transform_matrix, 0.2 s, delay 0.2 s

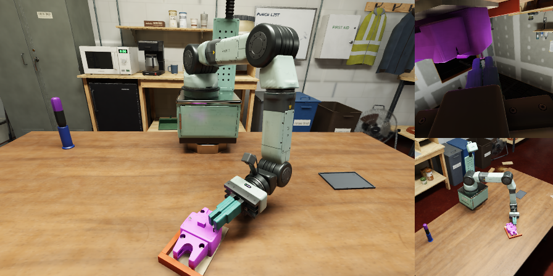R 544 -9 843, 62 -77 -15, 78 62 0, 6. Camera 877 -56 1187, -91 6 -41, 5 100 3
matrix: -0.097 0.782 0.616 0.544 0.116 0.623 -0.773 -0.009 -0.988 -0.004 -0.152 0.843; gripper: 0.006

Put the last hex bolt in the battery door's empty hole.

matrix: -0.098 0.782 0.616 0.545 0.116 0.624 -0.773 -0.007 -0.988 -0.004 -0.151 0.839; gripper: 0.000
